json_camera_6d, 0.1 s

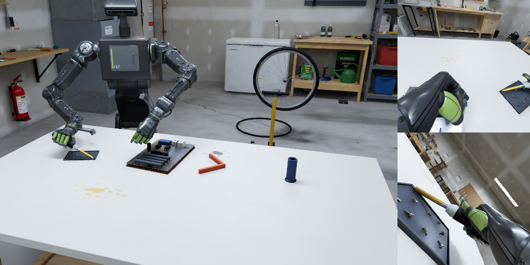R -648 89 1641, -25 88 -40, 22 -35 -91, 0, tips 64 97 77, 21 31 75, 5 28 63, -11 28 60, -27 38 70. L -304 39 1613, -62 67 41, 10 -45 89, 0, tips 21 -44 80, 17 -47 124, 6 -44 74, -10 -40 66, -22 -38 60. Base. Camera 1476, 0 -93 -36
{"right": {"position": [-0.648, 0.089, 1.641], "rotation": [0.943, 0.315, 0.102, 0.216, -0.351, -0.911], "gripper": 0.000, "thumb": [0.064, 0.097, 0.077], "index": [0.021, 0.031, 0.075], "middle": [0.005, 0.028, 0.063], "ring": [-0.011, 0.028, 0.060], "little": [-0.027, 0.038, 0.070]}, "left": {"position": [-0.304, 0.039, 1.613], "rotation": [-0.774, -0.595, -0.214, 0.100, -0.449, 0.888], "gripper": 0.000, "thumb": [0.021, -0.044, 0.080], "index": [0.017, -0.047, 0.124], "middle": [0.006, -0.044, 0.074], "ring": [-0.010, -0.040, 0.066], "little": [-0.022, -0.038, 0.060]}, "base": [0.000, 0.000, 0.000]}

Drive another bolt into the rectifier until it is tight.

{"right": {"position": [-0.648, 0.089, 1.641], "rotation": [0.941, 0.325, 0.092, 0.207, -0.340, -0.917], "gripper": 0.000, "thumb": [0.064, 0.096, 0.080], "index": [0.021, 0.031, 0.070], "middle": [0.005, 0.031, 0.059], "ring": [-0.012, 0.030, 0.057], "little": [-0.027, 0.039, 0.068]}, "left": {"position": [-0.304, 0.039, 1.612], "rotation": [-0.774, -0.596, -0.215, 0.100, -0.450, 0.887], "gripper": 0.000, "thumb": [0.022, -0.044, 0.080], "index": [0.017, -0.047, 0.124], "middle": [0.006, -0.043, 0.075], "ring": [-0.010, -0.040, 0.065], "little": [-0.022, -0.038, 0.060]}, "base": [0.000, 0.000, 0.000]}
